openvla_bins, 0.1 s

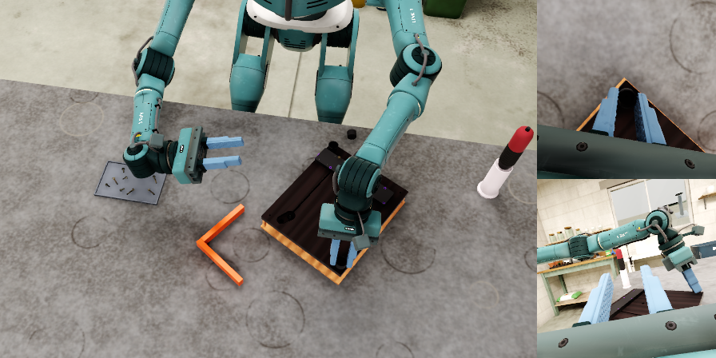R -65 -55 1082, 96 -7 -26, -8 84 -54, 35. L 145 159 1082, -6 78 63, -99 -15 8, 21. Base. Camera 1830, 0 -54 -84

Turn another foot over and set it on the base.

128 128 128 128 128 128 81 127 129 129 128 128 128 20 128 128 128
